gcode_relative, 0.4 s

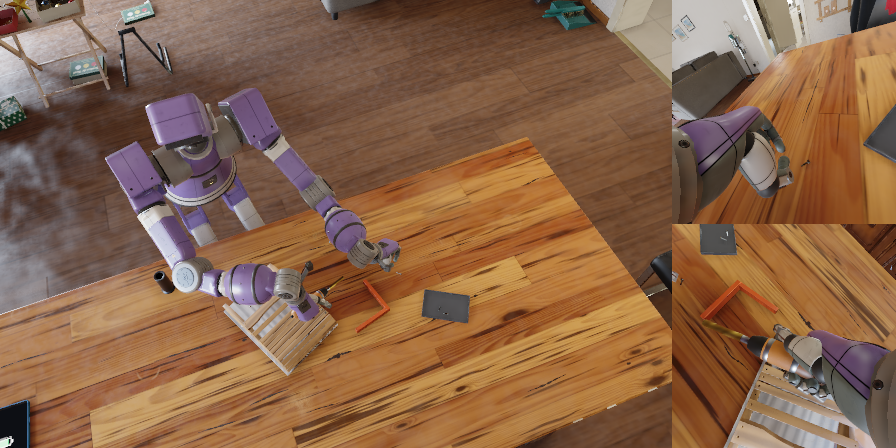R 536 36 869, -56 8 -83, 83 9 -55, 0, tips 66 96 78, 21 32 75, 5 28 62, -11 27 53. L 571 359 806, 19 8 -98, 41 -91 0, 1, tips 17 -35 106, 19 -59 108, 6 -44 74, -10 -40 66. Base. Camera 1215 -188 2397, -47 26 -84, 57 82 -7

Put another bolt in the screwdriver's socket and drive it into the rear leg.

T1 G91 G1 X-1.1 Y-0.2 Z0.3 A-0.1 B0.1 C-0.5 S0.0
T2 G91 G1 X0.8 Y-1.5 Z-28.3
